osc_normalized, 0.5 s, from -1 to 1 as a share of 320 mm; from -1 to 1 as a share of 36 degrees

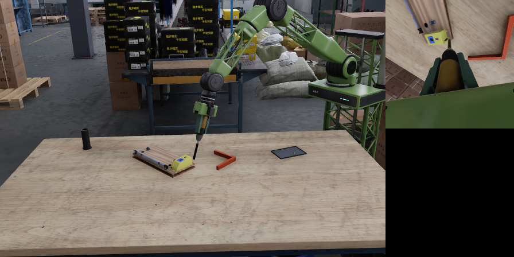R 1081 26 160, 36 9 -93, -91 -17 -37, 34. Base. Camera 2016 1425 845, -50 -78 -37, -83 55 -3

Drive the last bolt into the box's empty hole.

[-0.061, 0.026, 0.032, 0.000, 0.000, 0.000, 0.54, 0.000, 0.000, 0.000]
